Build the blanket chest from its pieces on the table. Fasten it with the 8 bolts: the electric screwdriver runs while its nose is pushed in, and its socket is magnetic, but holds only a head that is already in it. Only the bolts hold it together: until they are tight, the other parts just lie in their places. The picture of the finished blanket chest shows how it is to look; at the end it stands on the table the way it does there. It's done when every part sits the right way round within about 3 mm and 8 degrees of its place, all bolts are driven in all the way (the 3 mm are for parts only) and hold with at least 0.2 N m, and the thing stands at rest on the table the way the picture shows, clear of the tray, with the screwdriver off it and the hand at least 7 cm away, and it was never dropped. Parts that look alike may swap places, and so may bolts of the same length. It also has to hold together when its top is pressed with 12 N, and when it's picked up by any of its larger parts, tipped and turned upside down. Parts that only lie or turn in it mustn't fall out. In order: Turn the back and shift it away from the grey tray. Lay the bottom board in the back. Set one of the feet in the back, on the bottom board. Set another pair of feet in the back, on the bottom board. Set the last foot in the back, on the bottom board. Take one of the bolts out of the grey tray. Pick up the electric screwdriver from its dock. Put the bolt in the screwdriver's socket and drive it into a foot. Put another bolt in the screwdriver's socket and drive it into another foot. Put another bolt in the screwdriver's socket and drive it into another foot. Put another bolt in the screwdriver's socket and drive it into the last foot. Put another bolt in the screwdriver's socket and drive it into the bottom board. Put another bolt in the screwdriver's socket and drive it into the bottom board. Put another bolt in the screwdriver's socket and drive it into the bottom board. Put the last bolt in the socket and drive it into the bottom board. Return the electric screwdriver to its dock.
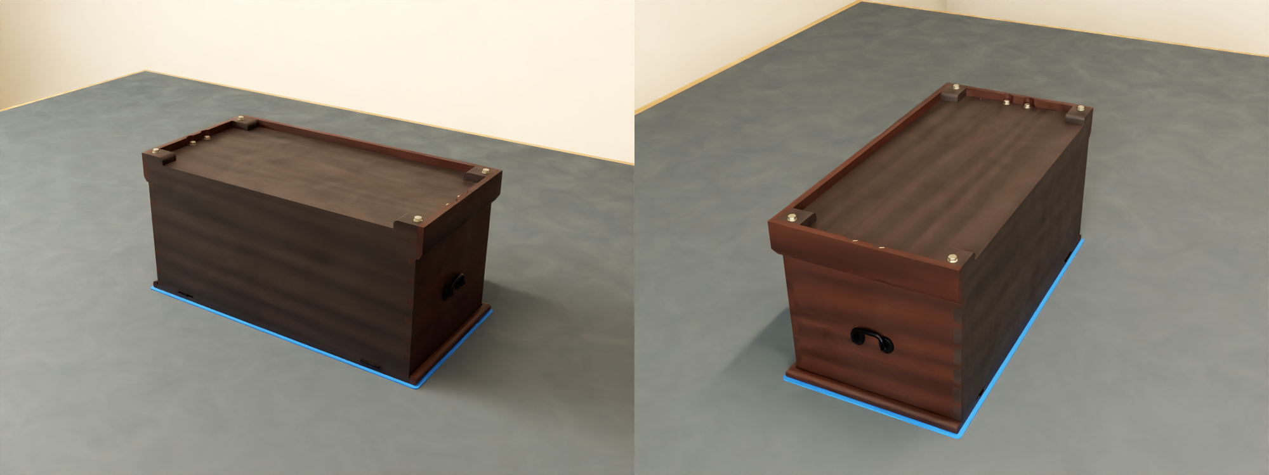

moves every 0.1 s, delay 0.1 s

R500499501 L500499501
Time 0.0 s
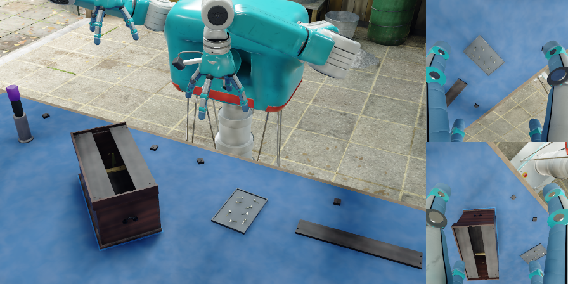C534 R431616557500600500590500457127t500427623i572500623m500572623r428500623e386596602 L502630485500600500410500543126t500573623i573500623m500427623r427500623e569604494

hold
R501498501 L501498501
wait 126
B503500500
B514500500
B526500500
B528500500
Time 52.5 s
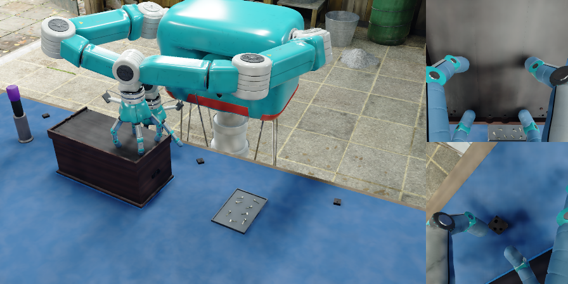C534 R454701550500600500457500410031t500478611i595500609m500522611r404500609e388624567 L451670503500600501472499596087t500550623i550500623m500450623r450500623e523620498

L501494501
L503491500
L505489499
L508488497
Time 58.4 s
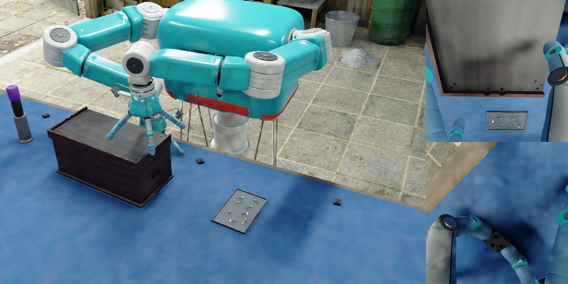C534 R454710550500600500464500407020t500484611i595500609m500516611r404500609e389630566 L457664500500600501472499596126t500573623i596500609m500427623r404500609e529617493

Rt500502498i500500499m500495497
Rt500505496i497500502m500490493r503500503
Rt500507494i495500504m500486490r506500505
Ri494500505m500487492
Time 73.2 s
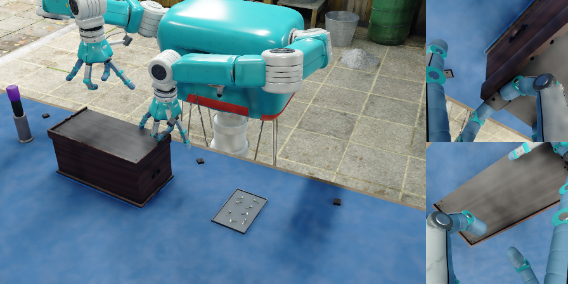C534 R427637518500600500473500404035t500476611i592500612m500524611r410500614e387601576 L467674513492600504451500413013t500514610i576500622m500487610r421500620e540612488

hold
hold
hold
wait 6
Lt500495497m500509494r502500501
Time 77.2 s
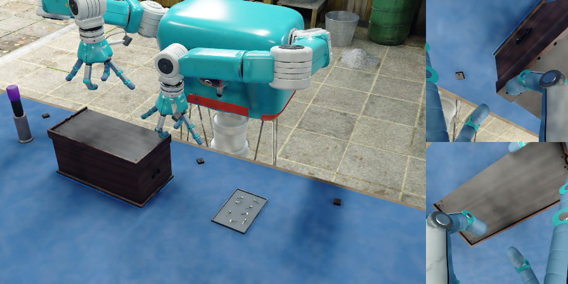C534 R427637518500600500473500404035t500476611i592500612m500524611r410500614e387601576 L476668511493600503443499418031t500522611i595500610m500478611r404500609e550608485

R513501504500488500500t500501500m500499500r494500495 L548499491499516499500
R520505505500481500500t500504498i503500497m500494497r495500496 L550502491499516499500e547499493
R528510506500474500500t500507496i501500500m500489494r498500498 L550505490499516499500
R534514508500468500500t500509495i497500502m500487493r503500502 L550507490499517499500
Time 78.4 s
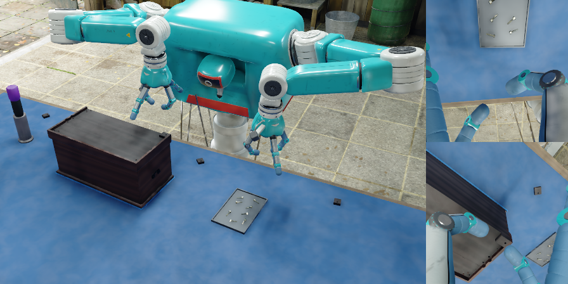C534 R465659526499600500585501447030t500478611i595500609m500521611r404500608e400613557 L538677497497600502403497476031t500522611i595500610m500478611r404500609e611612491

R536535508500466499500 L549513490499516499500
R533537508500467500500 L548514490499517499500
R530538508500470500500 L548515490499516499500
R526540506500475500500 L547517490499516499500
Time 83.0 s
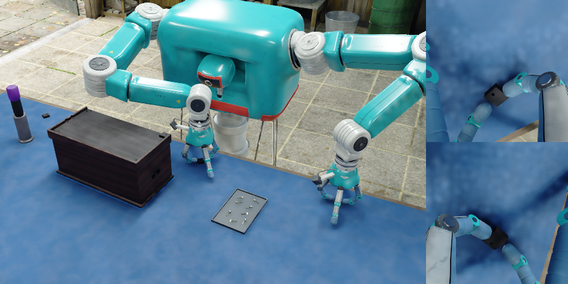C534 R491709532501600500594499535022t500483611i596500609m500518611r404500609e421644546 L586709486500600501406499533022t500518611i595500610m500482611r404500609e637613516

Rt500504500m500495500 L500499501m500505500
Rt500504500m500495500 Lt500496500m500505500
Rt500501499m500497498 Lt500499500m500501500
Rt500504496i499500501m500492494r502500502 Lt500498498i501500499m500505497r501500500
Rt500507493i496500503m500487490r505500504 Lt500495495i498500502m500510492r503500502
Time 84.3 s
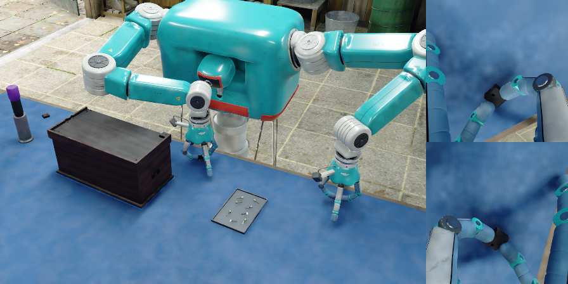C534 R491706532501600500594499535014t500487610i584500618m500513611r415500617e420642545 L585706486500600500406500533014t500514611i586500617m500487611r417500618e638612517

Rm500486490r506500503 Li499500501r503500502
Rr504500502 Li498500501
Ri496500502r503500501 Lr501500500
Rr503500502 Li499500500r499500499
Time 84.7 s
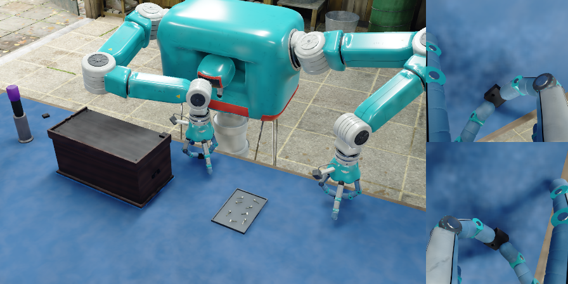C534 R491704532501600500594500535013t500487610i578500621m500513611r420500620e420641545 L585704486500600500406499533014t500514611i585500618m500487611r420500620e638612518

Rr504500502 Lr499500499
Lr502500501
Rr501500500 Li505500497
Rr501500500
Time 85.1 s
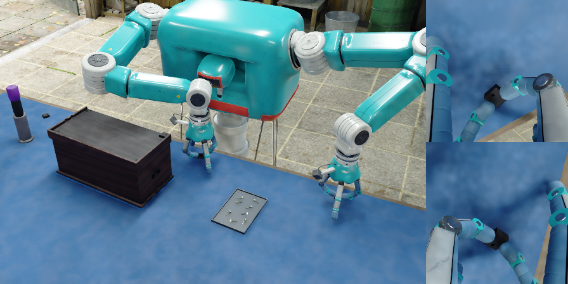C534 R491704532501600500594500535013t500487610i575500622m500513611r423500622e420641545 L585704486500600500406500533014t500514611i580500621m500487611r420500620e638612518

Rr501500500
Rt500507496
Lr501500500
hold
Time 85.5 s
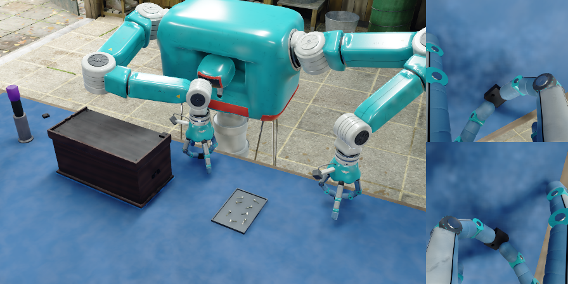C534 R491704532501600500594499535012t500488610i575500622m500513611r425500622e420641545 L585704486500600501406500533014t500514611i584500618m500487611r422500621e638612518

Lr501500500
Lr502500501
R500498501
R500494501 L499495500
R499489501500501500500 L496492500500499500500
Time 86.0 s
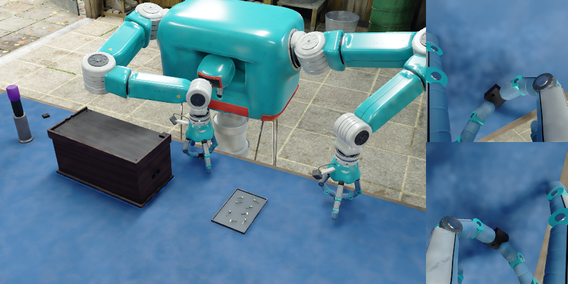C534 R491704532501600500594499535012t500488610i575500622m500513611r425500622e420641545 L585704486500600501406500533014t500514611i584500618m500487611r424500622e638612518

R497481500500502500500e497486500 L489487500500497500500
R494473499500504501500t500504498m500494498 L481482501500494500500
R490464498500507501500t500504498m500495499 L471478501500491500500
R503507501500498499500 L506503500500502500500
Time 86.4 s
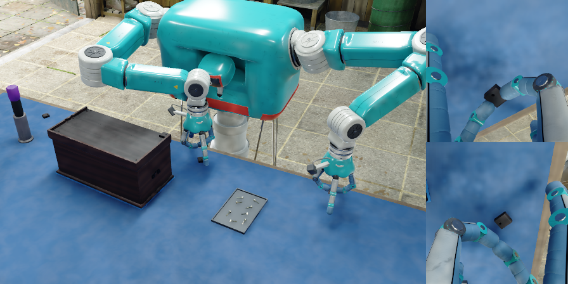C534 R489695532500600500595500530000t500493607i575500622m500503605r425500622e419636545 L579698486500600501404500527014t500514611i584500618m500487611r425500622e637611516

R507523502500495499500t500505498m500494497
Rt500506497
Rm500493495
Rm500492495
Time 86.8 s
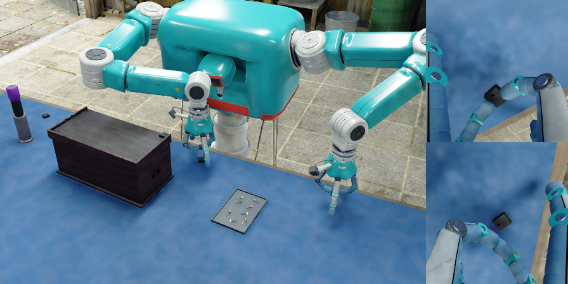C534 R490699532501600500594499533000t500494608i575500622m500503607r425500622e419637545 L582701486500600501405499530014t500514611i584500618m500487611r425500622e637611517

Rt500506496
L501499501
Rt500506496m500491494
Rt500506496
hold
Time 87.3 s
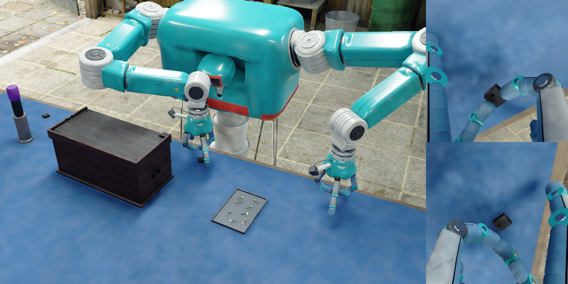C534 R490699532501600500594499533000t500494609i575500622m500503608r425500622e419638545 L582701486500600501405500530014t500514611i584500618m500487611r425500622e637611517

Rt500507496m500491493
hold
Rt500507495
Rt500507495m500490492
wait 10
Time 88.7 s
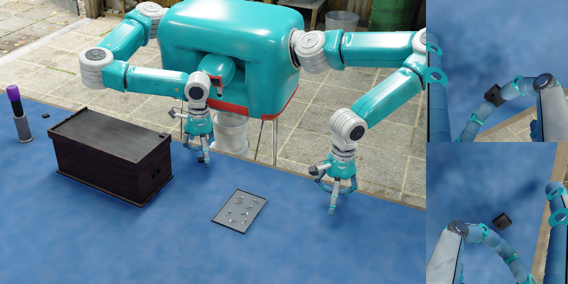C534 R490699532501600500594499533000t500495610i575500622m500503609r425500622e419638545 L582701486500600501405500530014t500514611i584500618m500487611r425500622e637611517

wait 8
Ri501500499m500490493r499500500
R500495501t500500498i507500496m500498497r493500496
R500492501t500489502i515500491m500511501r488500494
R501490500t500485502i516500491m500518502r484500491
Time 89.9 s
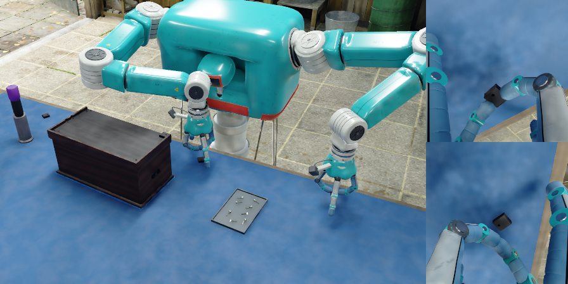C534 R490698532501600500594499533000t500495610i576500621m500503609r424500621e419637545 L582701486500600501405500530014t500514611i584500618m500487611r425500622e637611517

R503491499t500485502r488500492
R507496498t500491500i509500493r490500492
R510502496i506500495r493500494
R512507494500500501500i504500496
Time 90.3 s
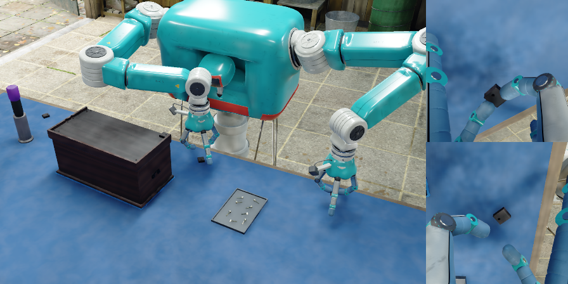C534 R492696531501600500594499533027t500479612i592500612m500519611r409500613e421636545 L582701486500600501405500530014t500514611i584500618m500487611r425500622e637611517

R513509494
R510507495
R506504497
hold
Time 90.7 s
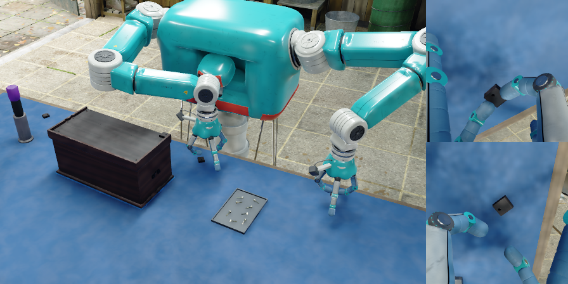C534 R496700529500600500594500533030t500478611i596500609m500521611r404500608e426638543 L582701486500600501405500530014t500514611i584500618m500487611r425500622e637611517

hold
hold
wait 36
R500498501
R498497503500502500500
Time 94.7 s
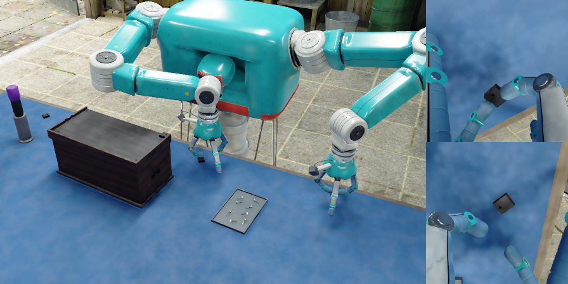C534 R497700528500600500594500533031t500478611i596500608m500521611r404500608e427638543 L582701486500600501405500530014t500514611i584500618m500487611r425500622e637611517

R495496506500504500500
R492497508500505500500
R491497509500506500500
R491498509500506500500
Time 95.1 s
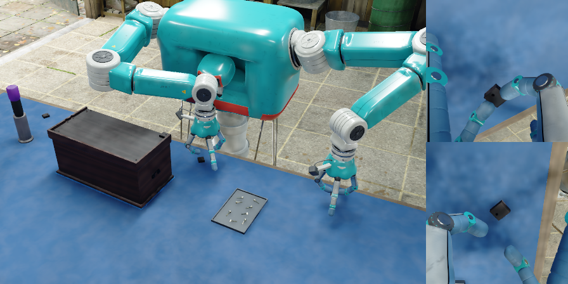C534 R494700531500600500596500527031t500478611i596500608m500521611r404500608e424638544 L582701486500600501405500530014t500514611i584500618m500487611r425500622e637611517

R493499508500505500500
R495501505
R498501502500501500500
R500500501
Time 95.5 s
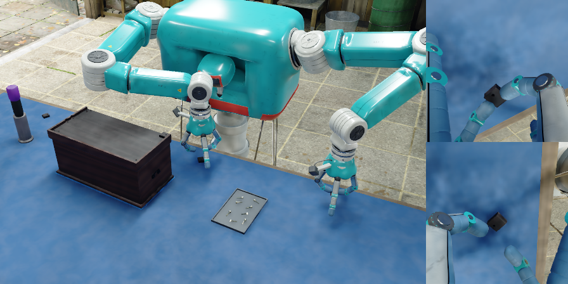C534 R492700533500600500598500521031t500478611i596500608m500521611r404500608e421639545 L582701486500600501405500530014t500514611i584500618m500487611r425500622e637611517

R500499501
hold
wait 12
R500502501
R500508501
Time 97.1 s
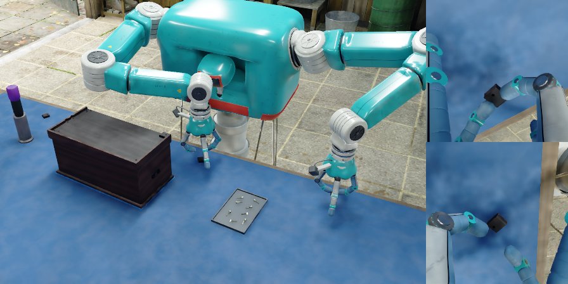C534 R491700533500600500598500521031t500478611i596500608m500521611r404500608e421639545 L582701486500600501405500530014t500514611i584500618m500487611r425500622e637611517

R500513500
R500515500t500501500m500499500
R500513500t500506500m500495500
R500509501500499500500
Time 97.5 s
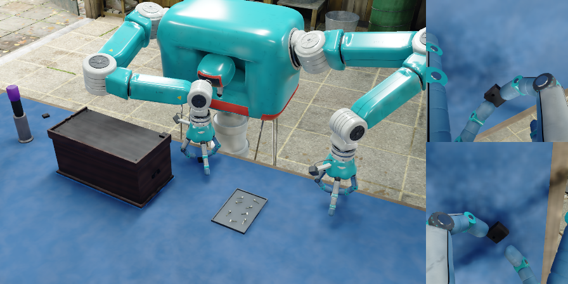C534 R491707533500600500598500521030t500478611i596500608m500521611r404500608e421642546 L582701486500600501405500530014t500514611i584500618m500487611r425500622e637611517

R501504501m500495500
Rt500504500m500495500
R500499500t500503500m500495500
Rt500504500m500495500
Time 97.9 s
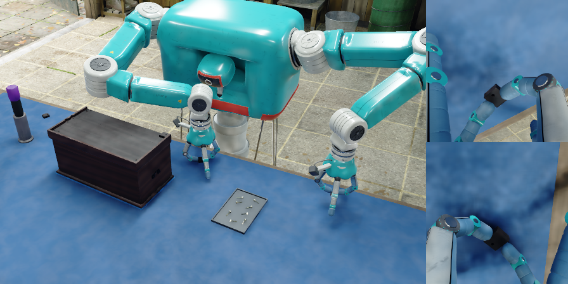C534 R492709533500600500598500522016t500485611i596500608m500515611r404500608e421644546 L582701486500600501405500530014t500514611i584500618m500487611r425500622e637611517

Rt500499500m500499500
Rt500502498i499500501m500494496r502500502
Rt500506495i497500503m500489492r505500504
Rt500509494i495500504m500487490
R500498501i495500504r505500504
R500497501i495500504m500487492r505500504
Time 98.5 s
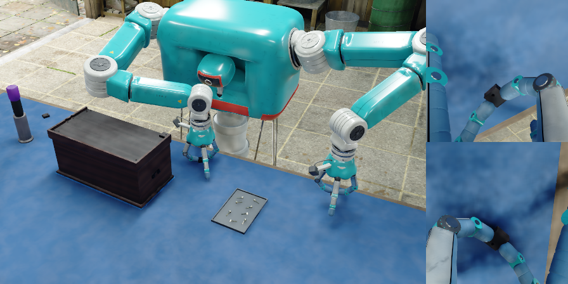C534 R491709533500600500598500522014t500486610i592500612m500513610r408500612e421644546 L582701486500600501405500530014t500514611i584500618m500487611r425500622e637611517

R500494501i495500504m500487491r505500504
R500490501i494500504r506500504
R500488500i494500504r506500504
R501489500i494500504r506500504
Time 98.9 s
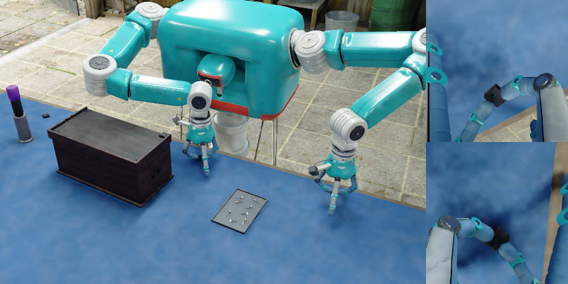C534 R491706533500600500598500522014t500486611i586500616m500513611r414500617e421642546 L582701486500600501405500530014t500514611i584500618m500487611r425500622e637611517

R501492501i494500503r506500503
Ri494500503r506500503
Rt500509494i494500503
Ri496500502r505500502
Ri496500502
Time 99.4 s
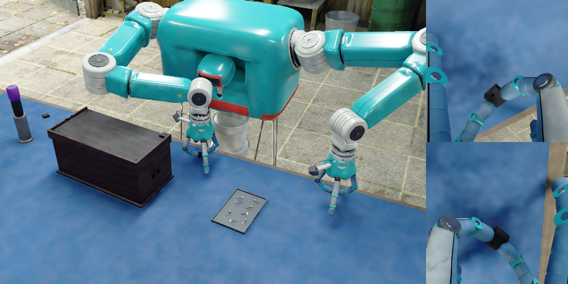C534 R491704534500600500598500522014t500486611i579500620m500513611r421500620e421642545 L582701486500600501405500530014t500514611i584500618m500487611r425500622e637611517

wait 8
R500497501 L499498500
R500494500 L494496500500498500500
R499489500500501500500 L487493501500496500500
R498481500500502500500 L478489501500494500500
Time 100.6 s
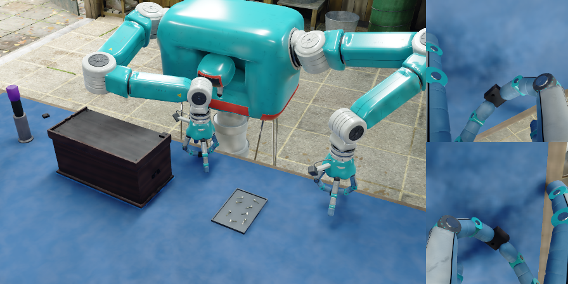C534 R491704534500600500598500522014t500486611i576500621m500513611r424500621e421641545 L581700486500600501404499529014t500514611i584500618m500487611r425500622e637611516

R496472500500503500500 L469486501499491500500
R492464499500505500500 L461483500499488500500
R488458499500508500500 L455482500500486500500
R482455498500512500500 L453481500500486500500
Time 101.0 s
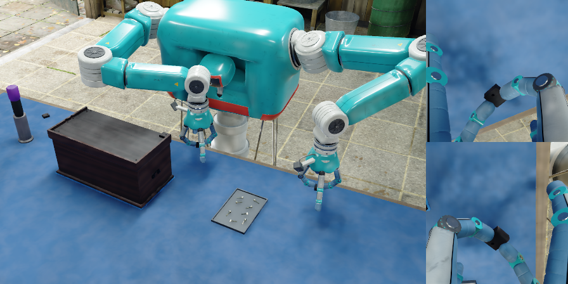C534 R489690533500600500599500515014t500486611i576500621m500513611r425500621e417632546 L566694486500600500401500513014t500514611i584500618m500487611r425500622e629616505

R477455497500515500500e479471510 L453481500499486501500e467504469
R472457497500518500500m500487491 L452481500499486501500
R468461496500521500500 L452481501500486500500
R464465495501524500500 L452482501500485500500
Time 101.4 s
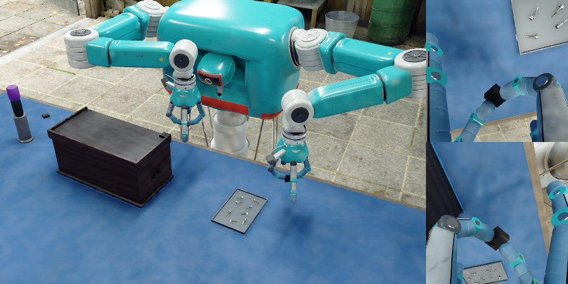C534 R479674532500600500600500495014t500486611i576500621m500513611r425500621e409623550 L547688485499600499400499495014t500514611i584500618m500487611r425500622e618617494

R461467494501526500500 L452482501499485501500
R459470494500527500500 L452482502499486501500e455497482
R458474494500528500500e475485526 L452482501500486501500
R455477493500530500500 L452482500500485501500
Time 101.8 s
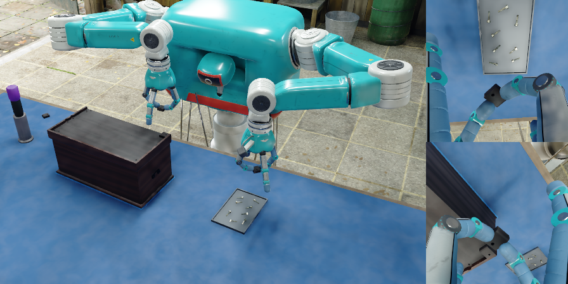C534 R460659529501600500588499452014t500486611i576500621m500513611r425500621e394614563 L523680486499600499405499470014t500514611i584500618m500487611r425500622e593618483

R454479493500531501500 L452482500499485501500
R453483494501532500500 L451484501499486501500
R451487494501532500500 L451485501500486501500
R450491493500532500500 L452486501500486500500
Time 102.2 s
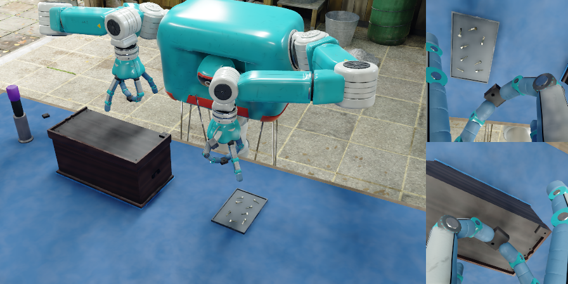C534 R442651526501600500561499420014t500486611i576500621m500513611r425500621e387611572 L504674486499600498412498452014t500514611i584500618m500487611r425500622e577616481

R451493493500532500500 L452486501499485501500
R451497494500533501500 L451486501499485501500
R451502494501533501500 L451488500499486501500
R452509494501531500500e491502516 L451490500499486501500
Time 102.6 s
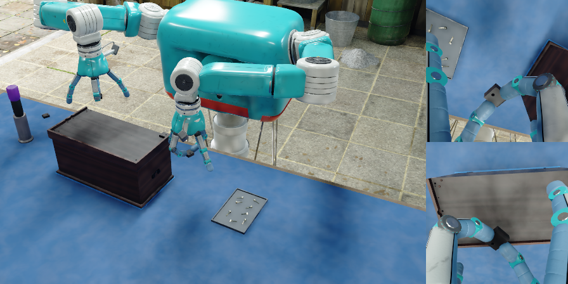C534 R417649523501600500509500400014t500486611i576500621m500513611r425500621e380611584 L480667486499600498427498432014t500514611i584500618m500487611r425500622e550614484

R455515494500530500500 L452492501499485501500
R461520494499527501500 L456496501499486501500
R467525495500522500500 L462501500500488501500
R476526496500516500500 L470505499500491501500t500491494
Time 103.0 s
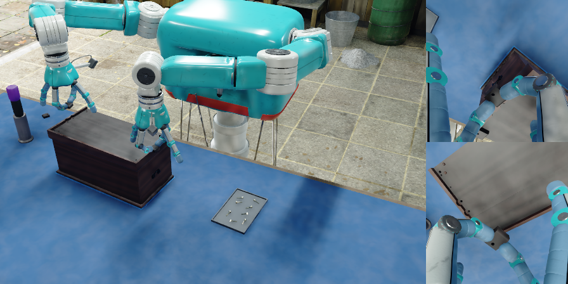C534 R400656520501600500470501405014t500486611i576500621m500513611r425500621e377613588 L461665486499600497441497419014t500514611i584500618m500487611r425500622e534613491

R484525498500511501500 L479507500499494501500
R492520500500506501500 L488507501499497501500
R497514500500503500500 L495506501499498501500
R500509500 L498504501
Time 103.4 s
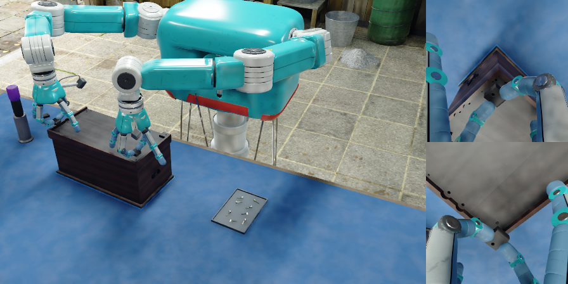C534 R392667519501600501453501412014t500486611i576500621m500513611r425500621e376618589 L451668485499600497450497414013t500514611i584500618m500487611r425500622e524616498

R500504500 L500502501
R500501501
hold
L500498500
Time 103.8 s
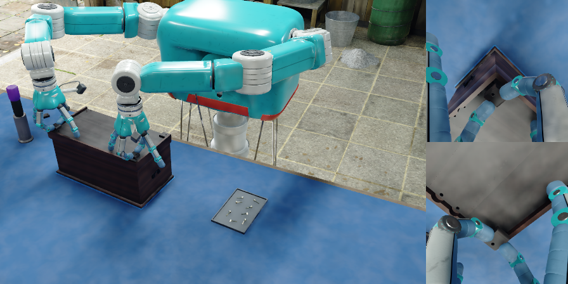C534 R392670519502600501452502412014t500486611i576500621m500513611r425500621e376619589 L451670485498600496451496413013t500514611i584500618m500487611r425500622e524617498

hold
hold
hold
hold
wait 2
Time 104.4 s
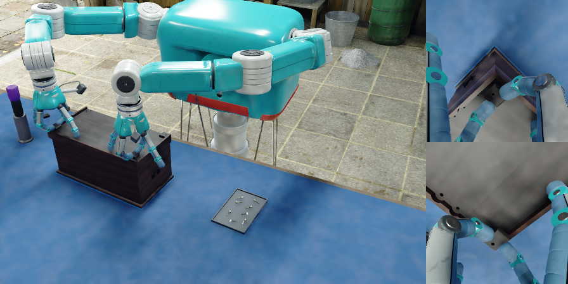C534 R392670519502600501452501412014t500486611i576500621m500513611r425500621e376619589 L451670485498600496451496413013t500514611i584500618m500487611r425500622e523617498

hold
Lm500513492
hold
hold
Lm500513491
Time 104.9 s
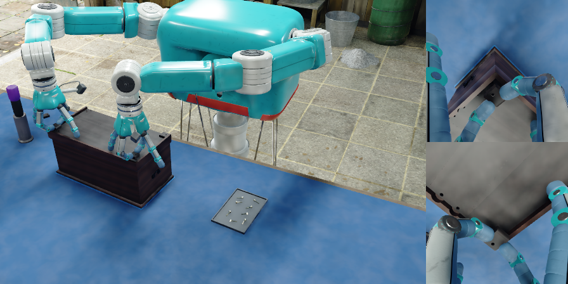C534 R392670519502600501452501412014t500486611i576500621m500513611r425500621e376619589 L451670485498600496451496413013t500514611i584500618m500487611r425500622e523617498

hold
hold
hold
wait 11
R500499501499500500500 L501499501501500500500
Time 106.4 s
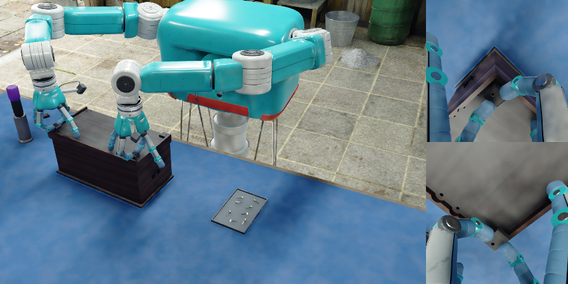C534 R392670519502600501452501412014t500486611i576500621m500513611r425500621e376619589 L451670485498600496451496413013t500514611i584500618m500487611r425500622e523617498

R500500501
R500500502499500501500 L500500501
R500501502499500501500 L500501501501500501500
R499501501 L501501500
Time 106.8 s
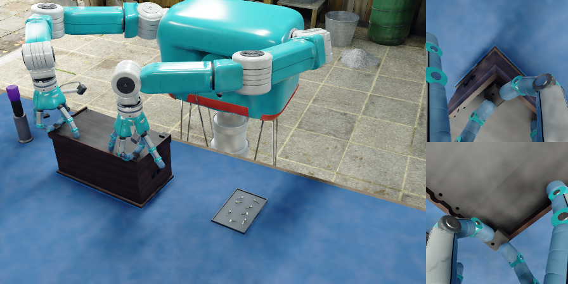C534 R391671519501600499452500412014t500486611i576500621m500513611r425500621e375619590 L451671485498600497451497413013t500514611i584500618m500487611r425500622e523617498

R499501500 L501501499
R499500500 L501501499
R499499500 L501500499
R498499500 L501499498t500492494
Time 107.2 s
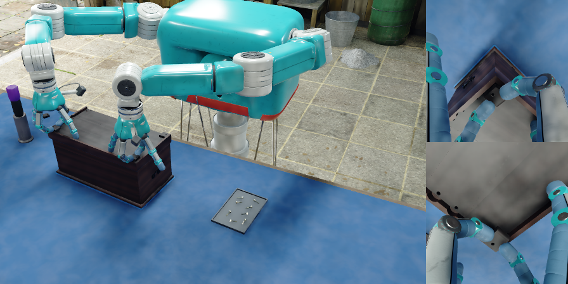C534 R391672519501600499452500412014t500486611i576500621m500513611r425500621e375620590 L451672485497600498451497413013t500514611i584500618m500487611r425500622e524618497

L501500499
R499500501
L500500500
R499500501
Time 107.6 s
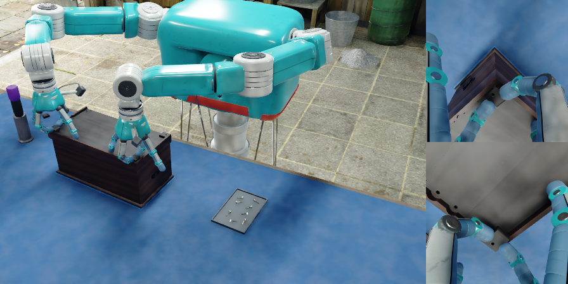C534 R391672519501600499452500412014t500486611i576500621m500513611r425500621e375620590 L451672484497600498451497413013t500514611i584500618m500487611r424500622e524618497

hold
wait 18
Lm500513490
hold
hold
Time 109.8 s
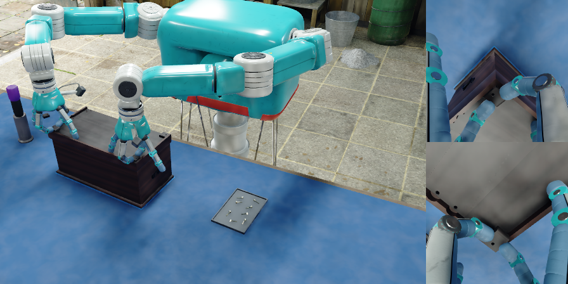C534 R391672519501600499452500412014t500486611i576500621m500513611r425500621e375620590 L451672484497600498451497413013t500514611i584500618m500487611r424500622e524618497

Rt500506496m500491494 Lt500494496m500510494
Rt500502499m500497498 Lt500498499m500503498r501500500
R499499501t500499500m500501500 Lt500501500m500499500r501500500
Rt500497500m500502500 Lt500503500m500498500r500500501
Rt500496500m500504500 Lt500504500m500496500r500500501
